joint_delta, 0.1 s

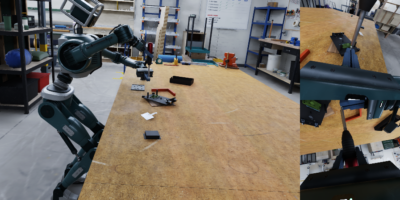R joints 117 15 -93 112 -118 83 -88, 476 38 265, 79 14 -60, -17 98 0, 34. L joints 56 54 -69 110 -53 26 -60, 467 50 105, 26 -93 -25, -96 -27 0, 2. Torso joints 257. Base. Camera 434 -1713 511, 3 95 -30, 100 -1 6

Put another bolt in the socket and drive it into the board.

R498500498502496500503466 L500500500500500500500498
